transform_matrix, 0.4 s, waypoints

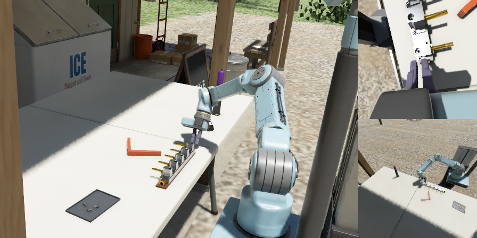R 405 -412 55, 1 56 -83, 100 -3 -1, 8. Base. Camera -12 1024 720, 31 -88 -36, -93 -36 9
matrix: 0.033 0.999 0.006 0.405 0.831 -0.030 0.556 -0.412 0.556 -0.013 -0.831 0.055; gripper: 0.008
base: 0.000 0.000 0.000

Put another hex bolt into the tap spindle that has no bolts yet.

matrix: 0.033 0.999 0.005 0.405 0.831 -0.031 0.555 -0.410 0.555 -0.014 -0.832 0.051; gripper: 0.000
